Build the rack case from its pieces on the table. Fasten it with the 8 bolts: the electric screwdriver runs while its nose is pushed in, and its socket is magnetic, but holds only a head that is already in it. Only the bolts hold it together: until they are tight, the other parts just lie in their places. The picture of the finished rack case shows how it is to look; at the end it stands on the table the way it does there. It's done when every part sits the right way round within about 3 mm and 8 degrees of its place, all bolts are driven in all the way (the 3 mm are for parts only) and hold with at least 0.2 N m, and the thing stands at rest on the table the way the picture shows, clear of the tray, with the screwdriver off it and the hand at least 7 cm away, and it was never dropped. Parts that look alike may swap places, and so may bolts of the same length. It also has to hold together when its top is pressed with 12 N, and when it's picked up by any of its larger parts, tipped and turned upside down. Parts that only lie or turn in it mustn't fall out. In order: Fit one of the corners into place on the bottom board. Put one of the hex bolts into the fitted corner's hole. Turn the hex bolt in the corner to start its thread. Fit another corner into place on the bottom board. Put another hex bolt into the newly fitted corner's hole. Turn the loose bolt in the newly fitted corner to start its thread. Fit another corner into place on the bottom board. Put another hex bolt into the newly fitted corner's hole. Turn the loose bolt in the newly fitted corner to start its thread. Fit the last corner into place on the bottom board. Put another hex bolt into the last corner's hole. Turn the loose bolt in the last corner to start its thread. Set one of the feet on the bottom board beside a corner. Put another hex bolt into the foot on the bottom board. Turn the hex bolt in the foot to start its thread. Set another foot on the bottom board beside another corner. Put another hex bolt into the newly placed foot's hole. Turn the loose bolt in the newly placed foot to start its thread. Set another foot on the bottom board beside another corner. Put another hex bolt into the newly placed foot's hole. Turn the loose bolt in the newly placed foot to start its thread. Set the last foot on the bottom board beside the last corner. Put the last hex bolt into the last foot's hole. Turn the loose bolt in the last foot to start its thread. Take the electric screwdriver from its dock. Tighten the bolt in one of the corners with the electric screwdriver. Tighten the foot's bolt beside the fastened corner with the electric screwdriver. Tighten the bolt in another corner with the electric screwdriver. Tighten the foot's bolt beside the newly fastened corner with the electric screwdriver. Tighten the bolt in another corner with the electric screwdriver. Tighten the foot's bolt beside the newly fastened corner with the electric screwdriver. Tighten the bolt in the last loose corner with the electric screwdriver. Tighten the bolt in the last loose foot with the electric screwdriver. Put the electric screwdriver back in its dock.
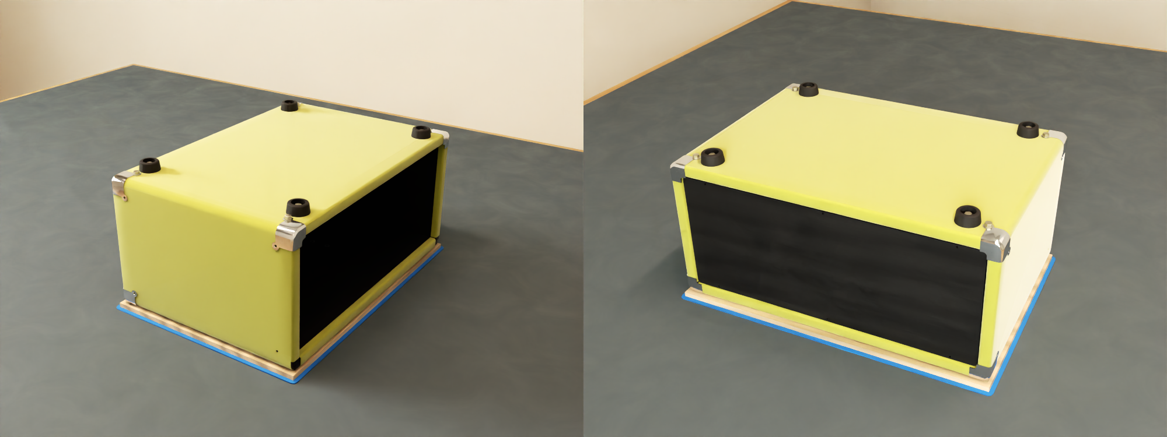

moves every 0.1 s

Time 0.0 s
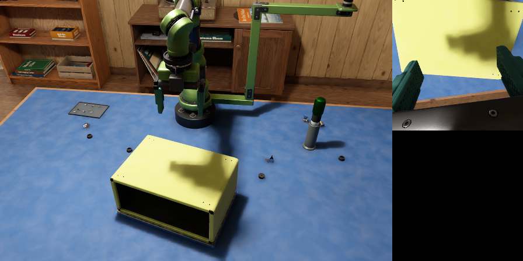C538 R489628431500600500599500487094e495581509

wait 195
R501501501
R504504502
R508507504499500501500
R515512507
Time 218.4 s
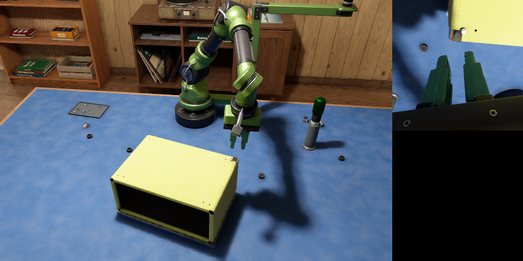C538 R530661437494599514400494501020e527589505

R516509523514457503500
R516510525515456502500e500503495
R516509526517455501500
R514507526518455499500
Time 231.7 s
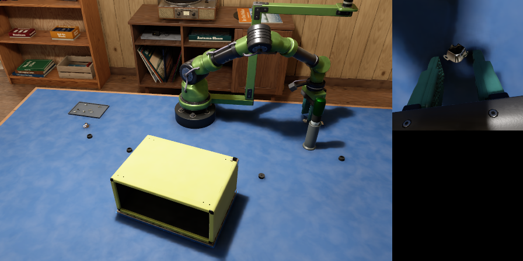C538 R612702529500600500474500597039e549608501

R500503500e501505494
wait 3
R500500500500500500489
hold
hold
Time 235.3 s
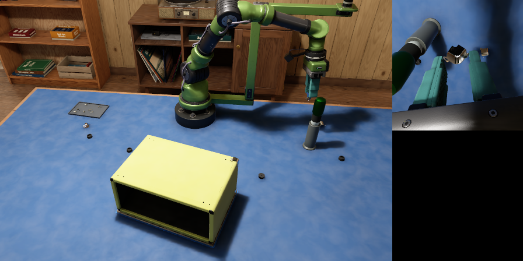C538 R602662508506599487499513599030e523586507

R484463469494511497500e474485514
R483472463493513496500
R483481456492515496500
R483490451491517495500
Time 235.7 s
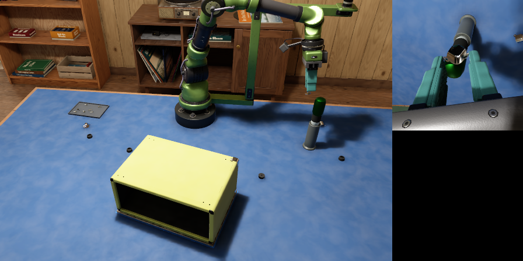C538 R594649493508597476519522596030e513581513

R484497447490519494500
R484502445489519494500
R484505444489519494500
R483506445489520494500
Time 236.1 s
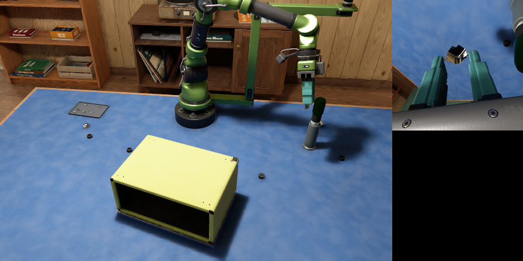C538 R587649469508591459547533582030e509580515

R482506446489520494500e500504489
R479505448488520494500
R476504449487521493500
R473503451486522493500
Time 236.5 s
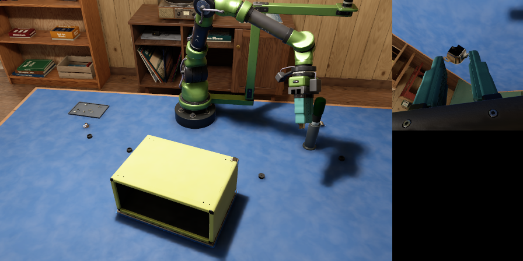C538 R577651446500582442572540556030e509581511

R469504452485522493500
R464505455483522493500
R461505460482523493500
R457505467481524492500
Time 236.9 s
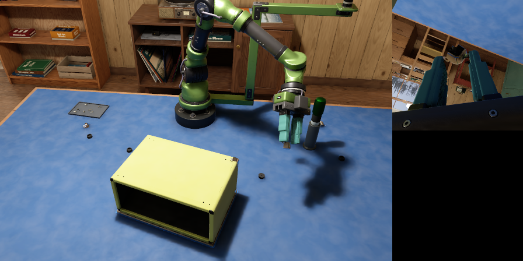C538 R562653427485566426590540519030e510583508

R452506474480525493500
R448506483478525493500e502504491
R446505494477525494500
R445505504476524495500
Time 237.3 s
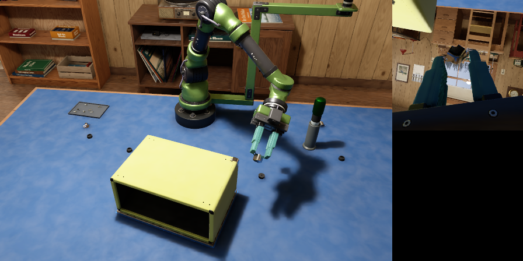C538 R539655419462543418591530473030e512584504

R447504513476522496500
R450506520477520497500
R455508524478518498500
R463511524482515499500
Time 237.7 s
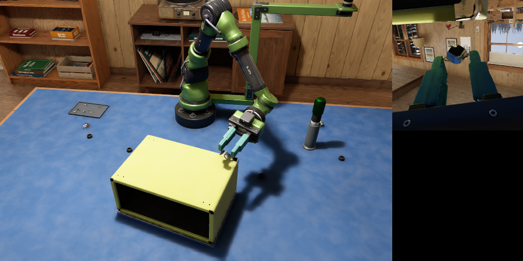C538 R520657426441520422581513443030e515587501

R472513521486511500500
R482514514491507501500
R491513508496504501500
R497510503499502500500
